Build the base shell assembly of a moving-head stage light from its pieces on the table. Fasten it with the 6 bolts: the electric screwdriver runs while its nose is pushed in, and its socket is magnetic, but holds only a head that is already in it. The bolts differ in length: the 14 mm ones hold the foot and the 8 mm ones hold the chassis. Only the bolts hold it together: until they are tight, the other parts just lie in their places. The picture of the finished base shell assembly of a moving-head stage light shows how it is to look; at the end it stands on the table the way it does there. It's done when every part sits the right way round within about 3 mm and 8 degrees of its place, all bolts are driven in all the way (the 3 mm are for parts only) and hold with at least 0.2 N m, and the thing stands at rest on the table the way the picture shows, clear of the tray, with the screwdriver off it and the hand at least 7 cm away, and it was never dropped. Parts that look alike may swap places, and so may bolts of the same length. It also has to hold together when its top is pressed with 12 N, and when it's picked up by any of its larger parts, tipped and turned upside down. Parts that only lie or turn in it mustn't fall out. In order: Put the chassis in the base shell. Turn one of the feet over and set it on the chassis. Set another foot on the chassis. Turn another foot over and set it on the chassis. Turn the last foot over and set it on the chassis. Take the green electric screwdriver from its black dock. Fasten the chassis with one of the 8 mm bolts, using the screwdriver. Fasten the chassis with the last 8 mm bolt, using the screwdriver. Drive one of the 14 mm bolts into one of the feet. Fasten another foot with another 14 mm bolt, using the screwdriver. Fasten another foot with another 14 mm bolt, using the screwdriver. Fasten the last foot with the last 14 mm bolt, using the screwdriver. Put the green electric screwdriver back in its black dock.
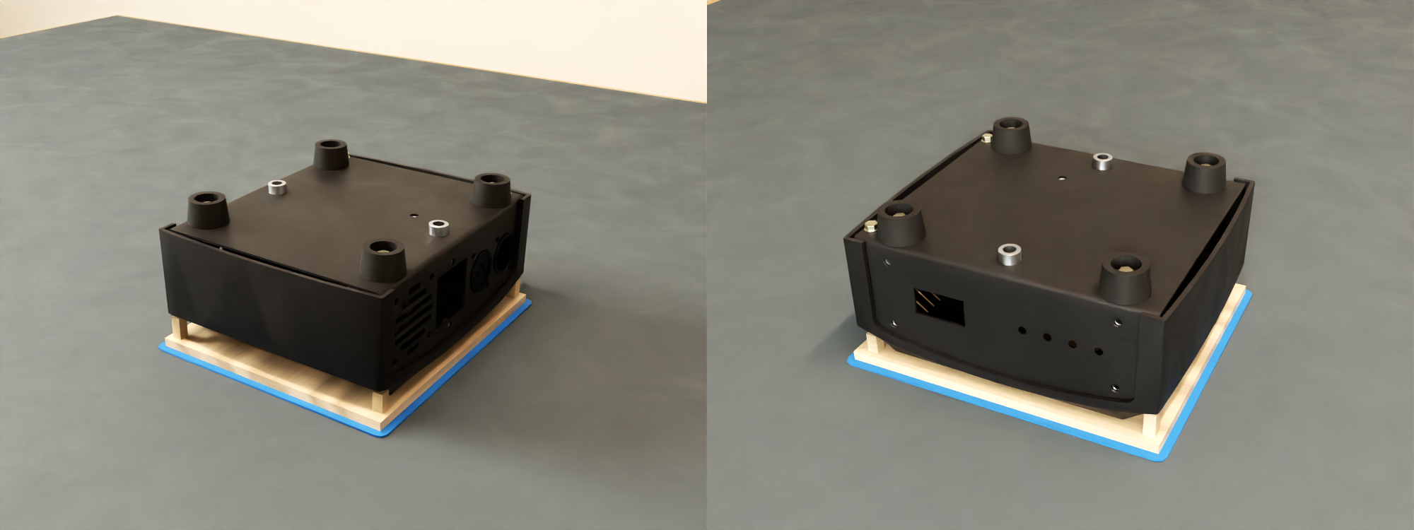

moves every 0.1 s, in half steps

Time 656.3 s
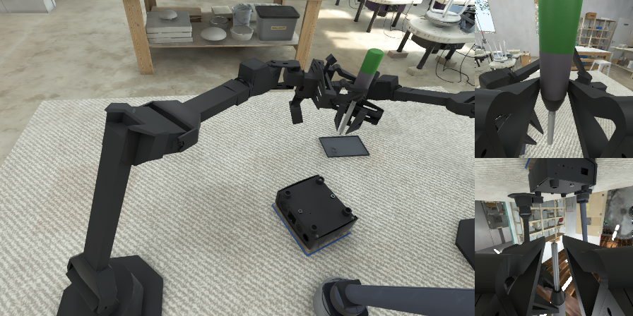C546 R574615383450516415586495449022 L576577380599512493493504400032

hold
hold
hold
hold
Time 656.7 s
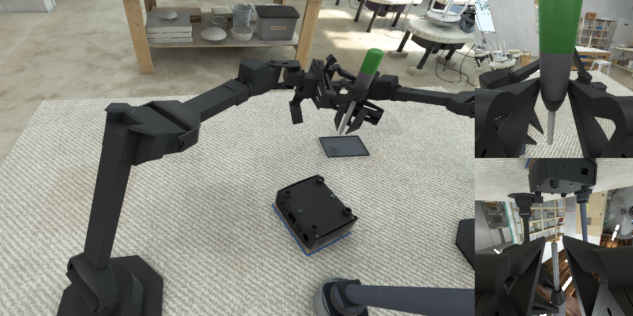C546 R574615383450516415586495449022 L576577380599512493493504400032

hold
hold
hold
hold
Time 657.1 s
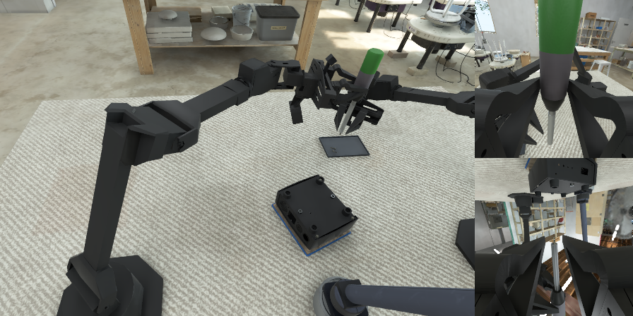C546 R574615383450516415586495449022 L576577380599512493493504400032

hold
hold
hold
hold
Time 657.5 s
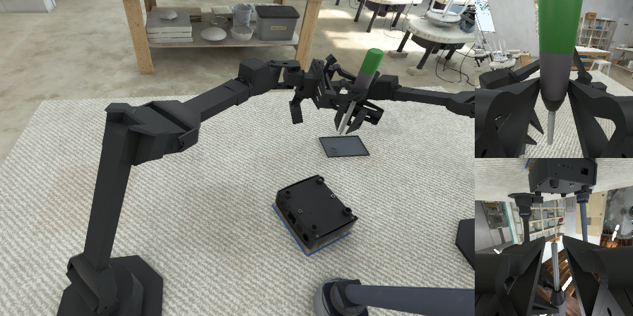C546 R574615383450516415586495449022 L576577380599512493493504400032

hold
hold
hold
hold
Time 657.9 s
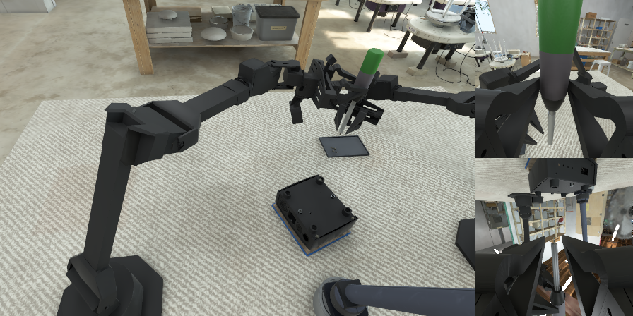C546 R574615383450516415586495449022 L576577380599512493493504400032

hold
hold
hold
hold
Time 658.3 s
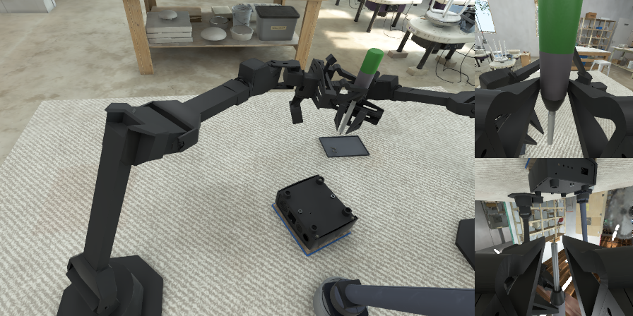C546 R574615383450516415586495449022 L576577380599512494493504400032

hold
hold
hold
hold
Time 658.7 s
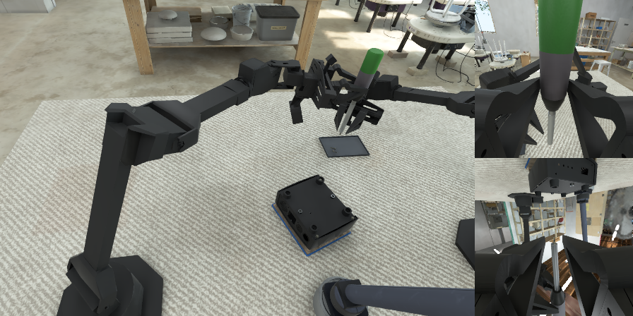C546 R574615383450516415586495449022 L576577380599512494493504400032

hold
hold
hold
hold
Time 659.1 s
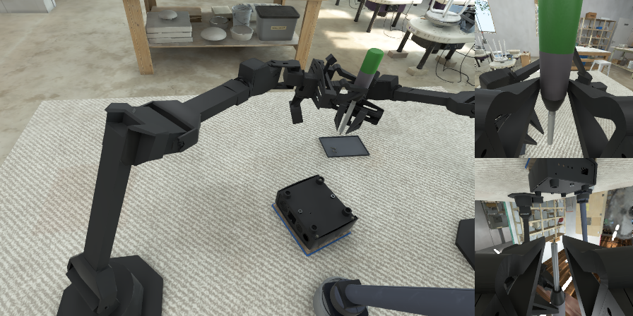C546 R574615383450516415586495449022 L576577380599512494493504400032

hold
hold
hold
R498468495504500506503
